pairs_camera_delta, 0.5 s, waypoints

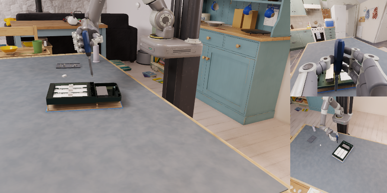R -270 -246 1251, 12 53 -84, -99 9 -9, 21, tips 0 -23 175, 30 21 177, 0 21 177, -30 20 178. Base. Camera 490, 5 -93 -37

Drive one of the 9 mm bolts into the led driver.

position x=+48 y=+25 z=-36 rotation rx=-7.8 ry=-21.4 rz=-4.3 grip=-15 thumb thumb_x=+0 thumb_y=+18 thumb_z=-7 index index_x=+0 index_y=-9 index_z=-3 middle middle_x=+0 middle_y=-10 middle_z=-4 ring ring_x=+0 ring_y=-10 ring_z=-3 | base forward=+0 left=+0 turn_left=+0.0
